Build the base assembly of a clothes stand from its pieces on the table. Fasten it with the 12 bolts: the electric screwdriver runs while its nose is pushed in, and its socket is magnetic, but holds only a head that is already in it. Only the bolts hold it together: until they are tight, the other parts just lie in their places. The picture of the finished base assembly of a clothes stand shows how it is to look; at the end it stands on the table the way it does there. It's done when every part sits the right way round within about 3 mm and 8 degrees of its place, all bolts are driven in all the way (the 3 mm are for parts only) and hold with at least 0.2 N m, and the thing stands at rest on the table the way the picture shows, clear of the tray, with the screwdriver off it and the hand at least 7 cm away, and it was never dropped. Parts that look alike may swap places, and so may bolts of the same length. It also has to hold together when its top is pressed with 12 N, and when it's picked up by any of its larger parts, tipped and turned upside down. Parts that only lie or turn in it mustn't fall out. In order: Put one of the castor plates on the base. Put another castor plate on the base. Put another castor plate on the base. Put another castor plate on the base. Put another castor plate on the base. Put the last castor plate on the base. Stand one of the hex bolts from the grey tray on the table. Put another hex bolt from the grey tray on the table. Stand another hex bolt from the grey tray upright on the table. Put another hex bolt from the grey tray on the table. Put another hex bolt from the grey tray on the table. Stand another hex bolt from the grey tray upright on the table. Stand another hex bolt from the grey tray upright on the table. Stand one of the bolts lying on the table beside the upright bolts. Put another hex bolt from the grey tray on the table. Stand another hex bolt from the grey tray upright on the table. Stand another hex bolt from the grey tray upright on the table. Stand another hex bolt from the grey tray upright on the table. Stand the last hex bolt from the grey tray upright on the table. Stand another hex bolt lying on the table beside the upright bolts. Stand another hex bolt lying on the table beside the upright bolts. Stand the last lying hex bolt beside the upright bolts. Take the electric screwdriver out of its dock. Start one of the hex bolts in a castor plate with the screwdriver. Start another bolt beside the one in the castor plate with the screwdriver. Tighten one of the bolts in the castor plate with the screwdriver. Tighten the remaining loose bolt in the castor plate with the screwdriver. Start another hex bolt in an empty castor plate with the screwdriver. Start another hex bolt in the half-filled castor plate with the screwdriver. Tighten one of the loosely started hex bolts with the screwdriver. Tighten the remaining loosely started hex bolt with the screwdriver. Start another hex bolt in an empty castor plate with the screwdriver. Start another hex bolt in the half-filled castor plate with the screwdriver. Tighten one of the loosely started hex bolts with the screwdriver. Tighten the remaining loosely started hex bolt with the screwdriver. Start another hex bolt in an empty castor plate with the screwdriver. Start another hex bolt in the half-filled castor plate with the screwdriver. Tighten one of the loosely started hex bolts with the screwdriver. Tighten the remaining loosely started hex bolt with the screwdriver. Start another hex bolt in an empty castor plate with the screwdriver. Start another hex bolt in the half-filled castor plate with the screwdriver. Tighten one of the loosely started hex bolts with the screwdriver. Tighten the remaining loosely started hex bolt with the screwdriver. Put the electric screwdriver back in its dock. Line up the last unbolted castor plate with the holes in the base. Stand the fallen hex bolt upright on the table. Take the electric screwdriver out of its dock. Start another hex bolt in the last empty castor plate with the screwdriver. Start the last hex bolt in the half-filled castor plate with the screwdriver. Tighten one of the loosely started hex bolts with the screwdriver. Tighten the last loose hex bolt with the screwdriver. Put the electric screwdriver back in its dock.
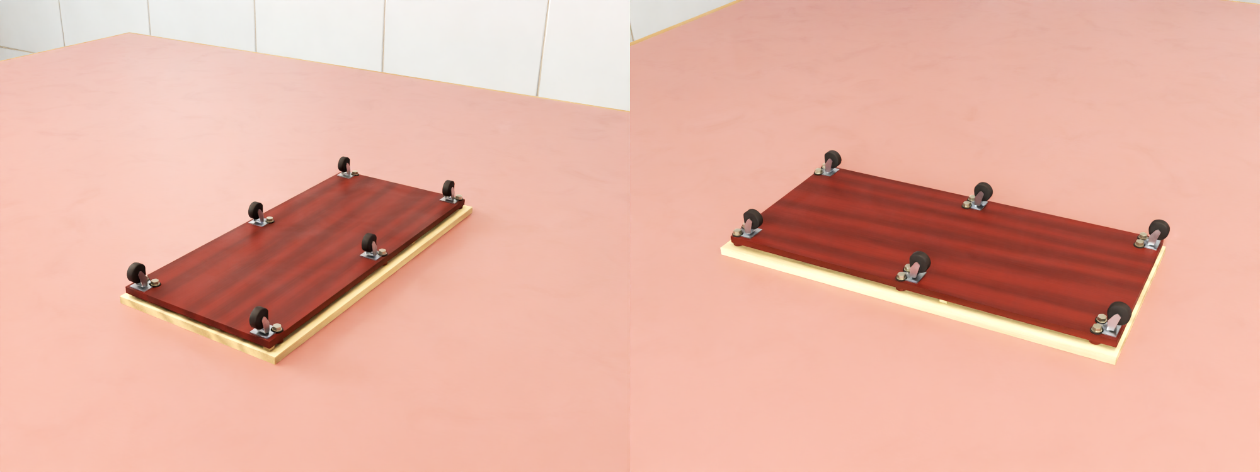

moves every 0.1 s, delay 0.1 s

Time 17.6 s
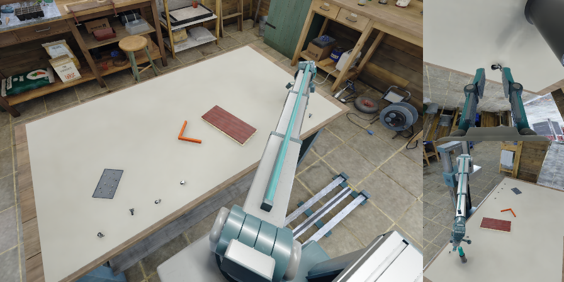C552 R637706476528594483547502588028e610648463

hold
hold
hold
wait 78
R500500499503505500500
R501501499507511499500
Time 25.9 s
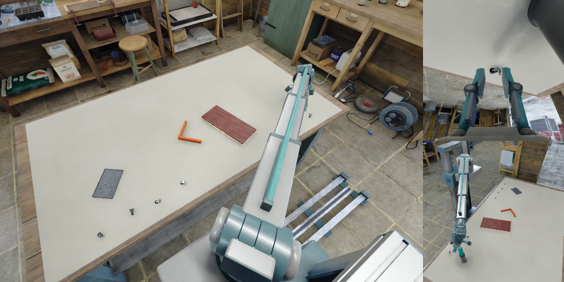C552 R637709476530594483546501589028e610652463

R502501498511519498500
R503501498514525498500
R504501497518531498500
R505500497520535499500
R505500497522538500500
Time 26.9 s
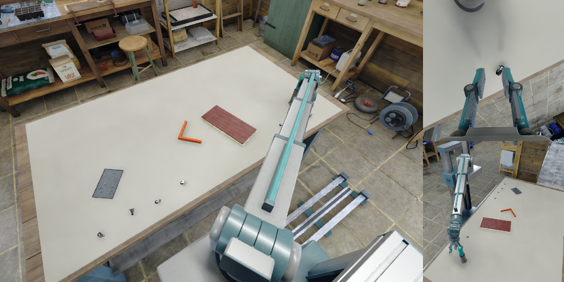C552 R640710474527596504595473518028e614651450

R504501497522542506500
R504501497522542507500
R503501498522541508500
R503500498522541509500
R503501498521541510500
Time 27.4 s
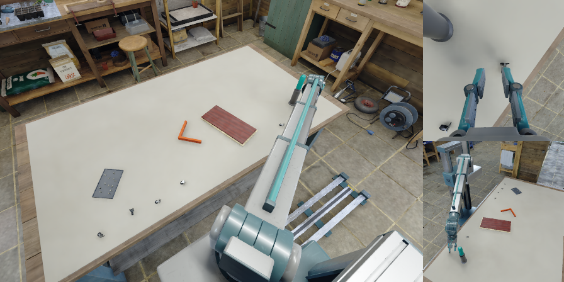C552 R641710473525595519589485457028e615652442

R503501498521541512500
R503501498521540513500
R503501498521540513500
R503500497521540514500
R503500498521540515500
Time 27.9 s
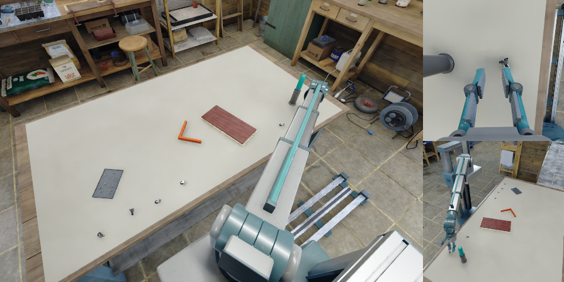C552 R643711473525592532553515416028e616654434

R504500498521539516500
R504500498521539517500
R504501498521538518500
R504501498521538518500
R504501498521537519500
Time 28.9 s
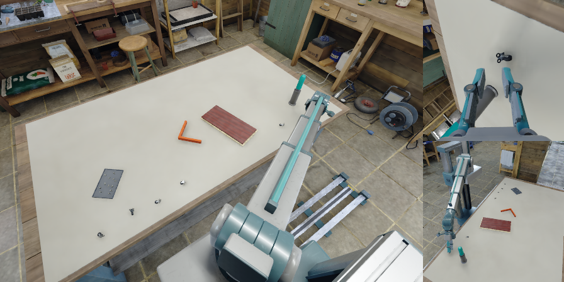C552 R645711471528580554444559442028e617660420

R504502498522534523500
R503502498522534524500
R503501498522534524500
R503501498523533525500
R503503498522531524500
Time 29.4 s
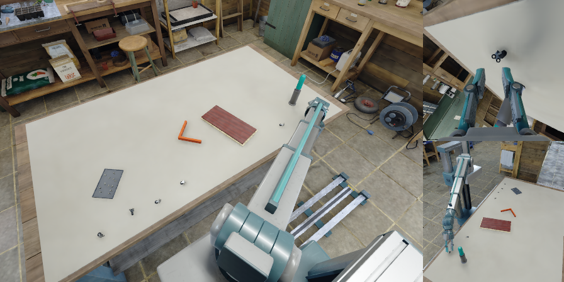C552 R647712470531572562411545493028e616664415

R503504498521529523500
R503504498519526521500
R502504499517522519500
R501504499515518516500
R500504500512515513500
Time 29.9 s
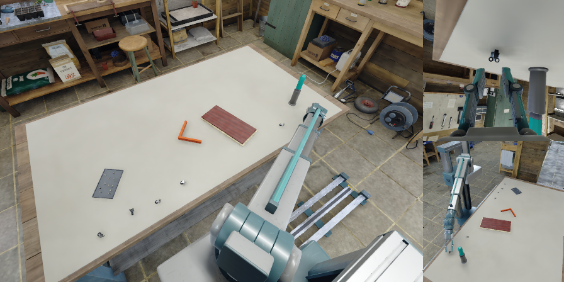C552 R648713470536564568407514535028e615669411

R500508500508510509500
R500512501505506505500
R500512501
hold
R500503500
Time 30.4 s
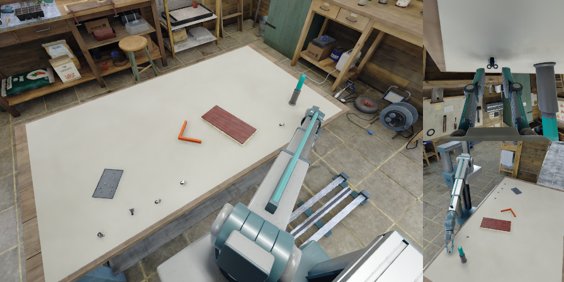C552 R648717470537561570412500547028e614674410

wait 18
R500500500500500500486
R500502500
R500504500500501500500
R500505499
R501506499
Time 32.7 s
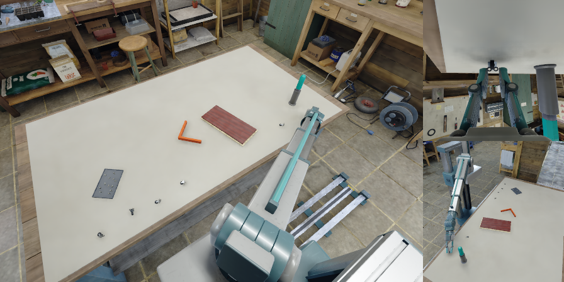C552 R648718470538561570412500547013e614675410

R501506499500501500500
R501506499
R500505499500501500500
hold
R500502500
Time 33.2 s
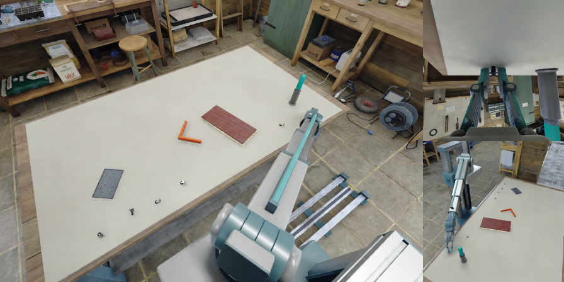C552 R648720469538561569412500548014e613677410

hold
R500502500
hold
R500500500
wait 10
R500500500500500500486
hold
hold
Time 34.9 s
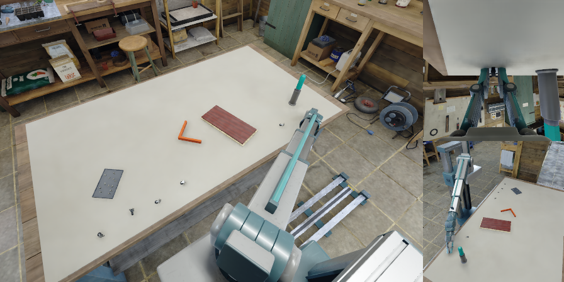C552 R648720469539561569413500548014e613678410

hold
hold
hold
hold
R500498501
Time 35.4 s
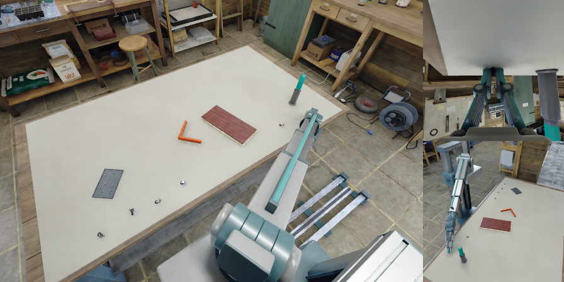C552 R648720469539561569413500548007e613678410

R500494501
R500490501
R500487500
R500485499
R500485499
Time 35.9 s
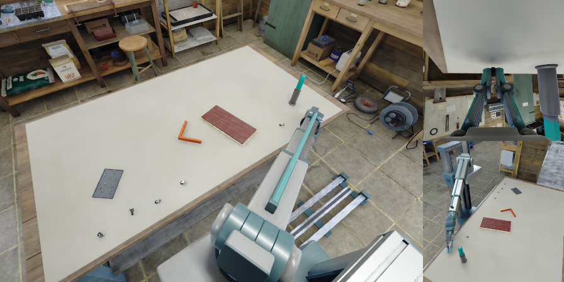C552 R648717470539561569413500548007e613675410

hold
hold
hold
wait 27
R496500500498498498500
R490499501495494495500
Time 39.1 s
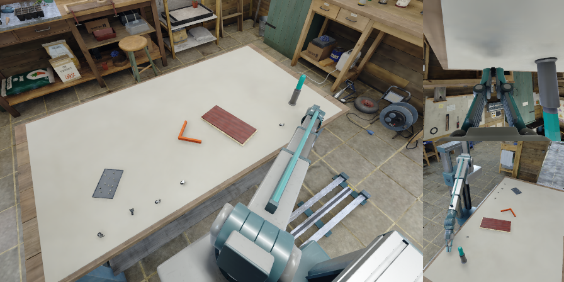C552 R648714469539561569413500549007e613672410

R482499500491488491500
R475499500487483487500
R469500499484477483500
R465500499481472480500
R463500498480468478500
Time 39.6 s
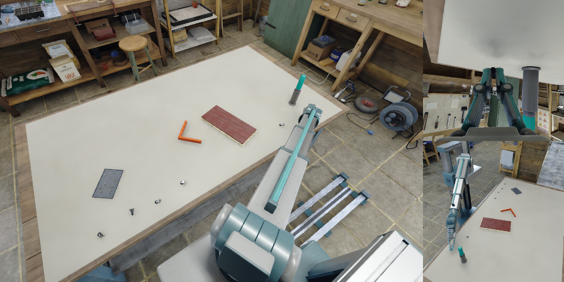C552 R641714469536565568407517533007e609670410

R462499497479466477500
R464499497480465477500
R465498497481464477500
R467498497481463477500
R468499496482462477500
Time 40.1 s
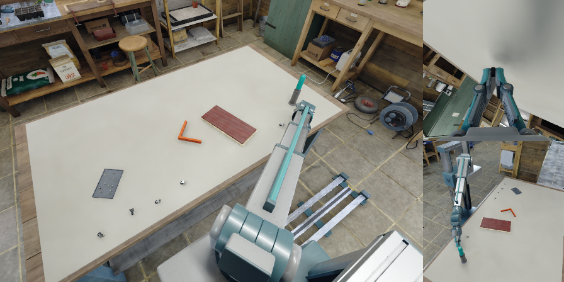C552 R627713468527573563414547482007e600665411

R469500496483461478500
R469500496484461479500
R470500495484461479500
R471499494485460480500
R471499493485459480500
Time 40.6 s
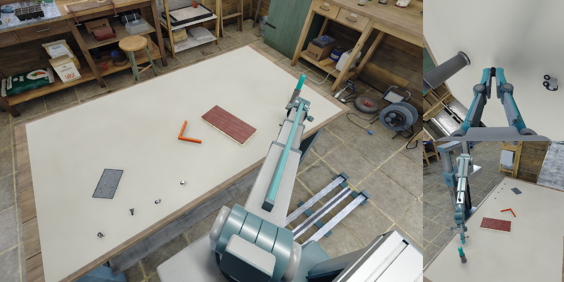C552 R615713467518580557453558433007e594661412

R471499493486459481500
R472499492487458482500
R473499491487458482500
R473499491488457483500
R472499490489457484500
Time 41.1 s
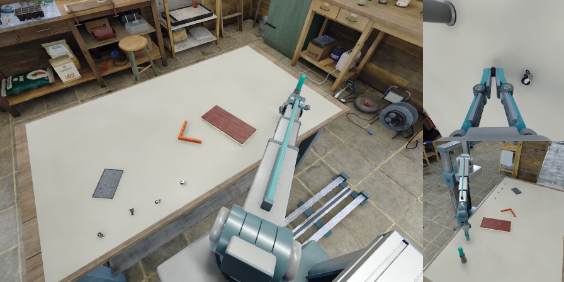C552 R604713464510587549512548413007e588658413

R472499490490456485500
R472498489490456485500
R472498489491456486500
R471498488491455486500
R471498488492455487500
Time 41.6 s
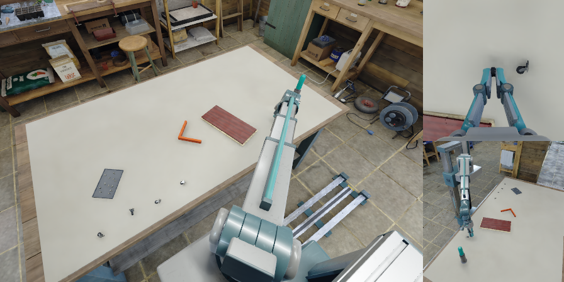C552 R592712460502592540568528432007e582655414

R472498488492455488500
R472497487493454489500
R472497486493454490500
R471497485493454491500
R471498484494454492500
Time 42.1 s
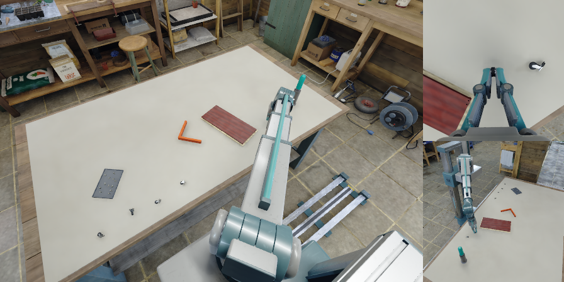C552 R581711455496596529598509484007e575652415

R470498483494454493500
R470499482495455494500
R470499482496457495500
R472500482496461497500
R474501484497466498500
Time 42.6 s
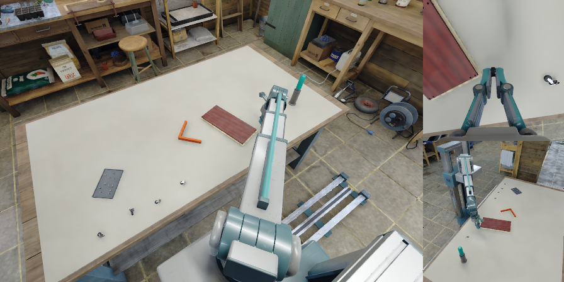C552 R570710448491598517590501544007e568650414

R478502486498471498500
R484505489498477499500
R489510493499484499500
R494511496499490500500
R497509498
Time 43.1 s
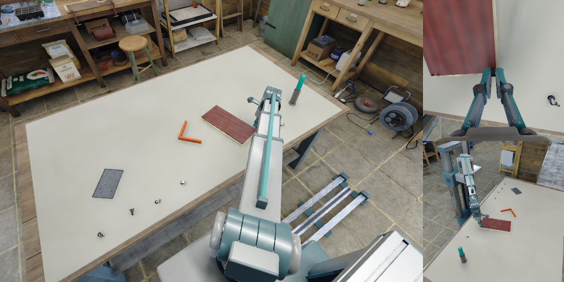C552 R562711443488599510567501574007e562651413

hold
hold
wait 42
R501501500
R501503499501500500500
R502506498
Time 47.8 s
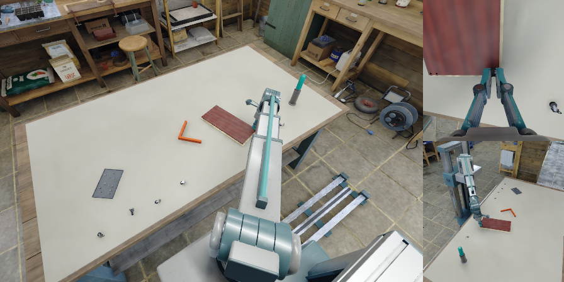C552 R561714442487599509563502577007e562652413

R501506497502500500500
R501505498
hold
hold
hold
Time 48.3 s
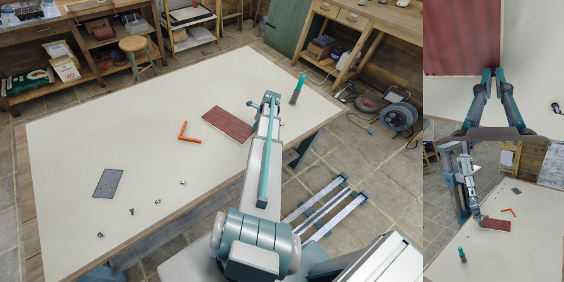C552 R561716441487599511563500577007e562654412

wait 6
R500502500
R500504500
R500506500
R500506500
R500500500
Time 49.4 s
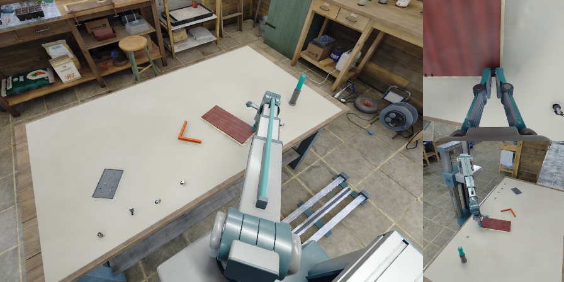C552 R561716441487599511563500577007e562655412

hold
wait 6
R500500500500500500515
R500500500500500500511
hold
hold
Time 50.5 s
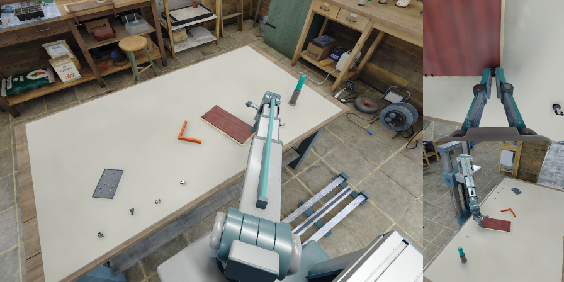C552 R561716441487599511563500577007e562655411

hold
hold
R500499500500500500506
R500496500
R500492500
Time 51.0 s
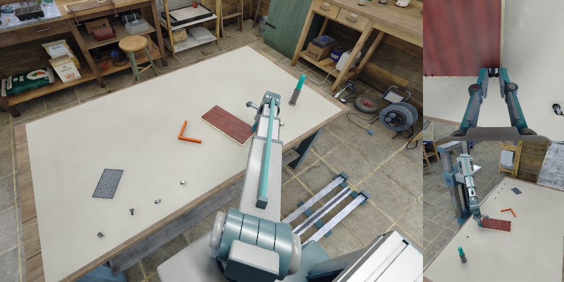C552 R561716441487599511563500577018e562655411

R501488500
R501488500
R501491500
hold
hold
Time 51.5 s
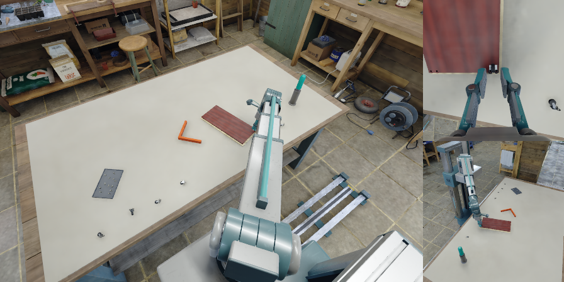C552 R562712441487599511563500577024e562652411

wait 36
R500501500500500500490
R500503500
R500506501500499500500
R499508501
R499509501
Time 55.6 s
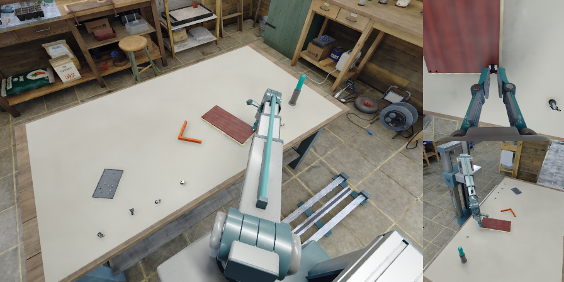C552 R562713441487599511563500578014e563652411

R499509501500499500500
R499508500500498500500
R499506500
hold
hold
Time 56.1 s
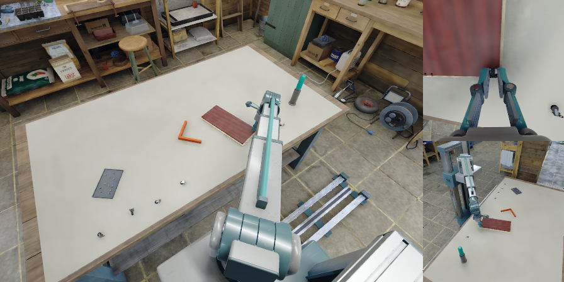C552 R561716442487599510562500579014e562655412

hold
hold
hold
hold
R500500500500500500486
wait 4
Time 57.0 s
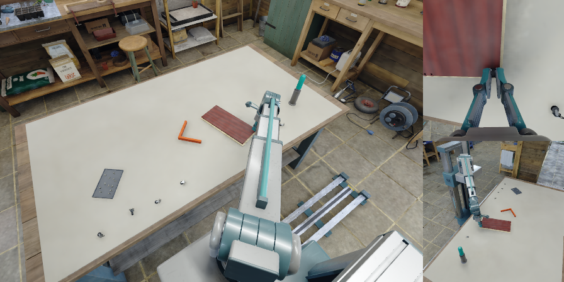C552 R561717442487599510561500579007e562655412

hold
hold
R500499500
R500497500
hold
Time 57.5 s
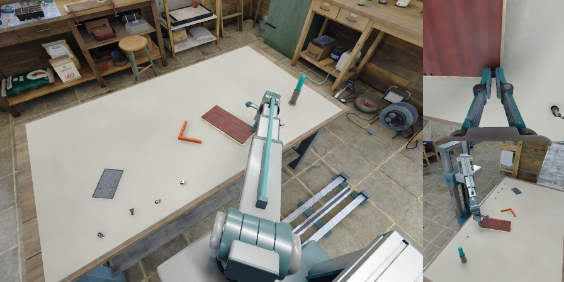C552 R561716442487599510561500579007e562655412

hold
R500499499
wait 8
R499500501501501501500
R499501501501502501500
R499501501501503501500
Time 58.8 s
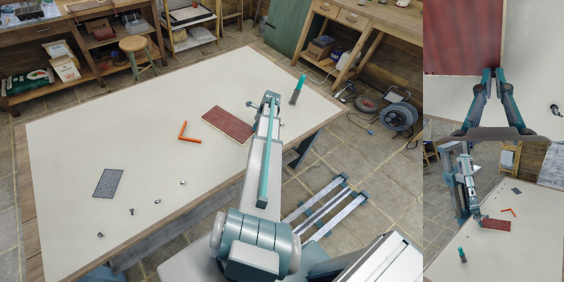C552 R561716441486599511562500579007e562654412

hold
hold
hold
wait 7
R500501500
R500504500
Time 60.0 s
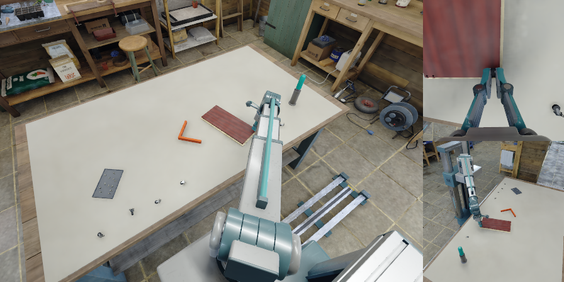C552 R561716442486598512564500577007e562655411

R500506500
R500506500
R500500500
hold
hold
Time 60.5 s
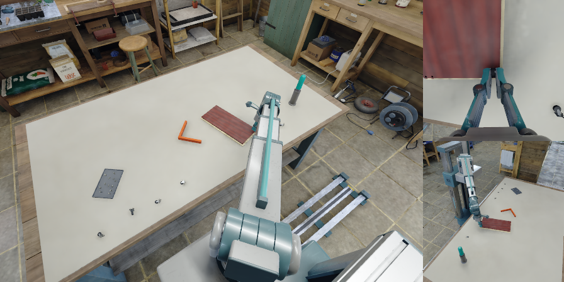C552 R561717442486598512564500577007e562655411

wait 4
R500500500500500500514
R500500500500500500511
hold
hold
R500500500500500500505
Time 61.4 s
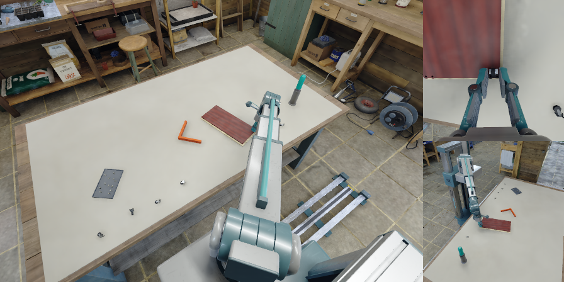C552 R561717442486598512564500577017e562655411

R500498500
R500496500
R500492500
R500488500
R500489499
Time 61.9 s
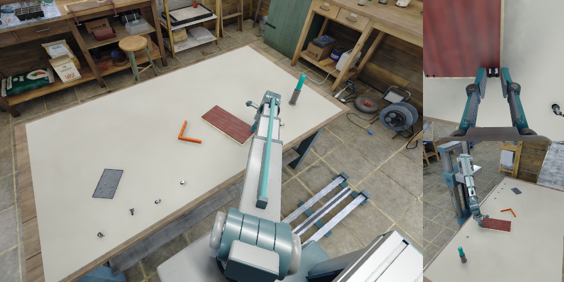C552 R561715442486598512564500577024e562654411

hold
hold
R500499500
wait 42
R501496500499500499500
R505489500497499498500
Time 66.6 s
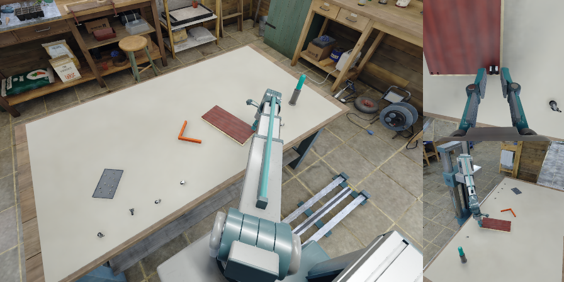C552 R561713441486598512564500577024e562652411

R512486500493498495500
R521489500488497491500
R530495500482497485500
R538499501477497480500
R544500502472497475504
